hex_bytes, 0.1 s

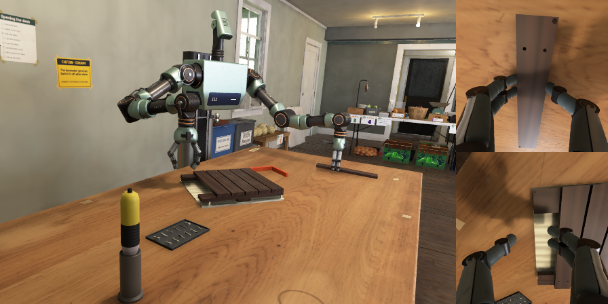R -148 316 1188, -2 100 -1, 93 2 37, 50, tips 0 -34 145, 12 33 147, -12 34 147. L 558 381 1551, 0 100 -1, 38 1 93, 41, tips 0 29 144, 12 -29 146, -12 -29 146. Base. Camera 1168, 1 21 98, 100 -5 0

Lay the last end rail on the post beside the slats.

8008008008008008009948008008008008008008008008007FC7FA784800800800CA3800800800800800800800800800800800800
